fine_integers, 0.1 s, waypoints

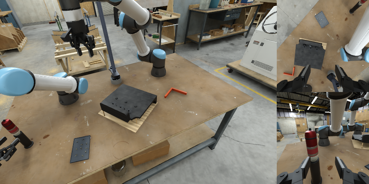R 471 -665 151, -87 49 -9, 50 86 -6, 62. L 358 -202 461, 0 1 -100, -70 -71 -1, 62. Camera 1076 -218 724, -72 29 -63, 41 91 -5
47137,-66524,15102,-4762,-16041,-3469,6216,35788,-20202,46070,-28968,11943,77,6228

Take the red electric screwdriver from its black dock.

46057,-68963,14809,-4174,-15408,-3997,6215,35893,-20225,46034,-28993,11942,114,6229
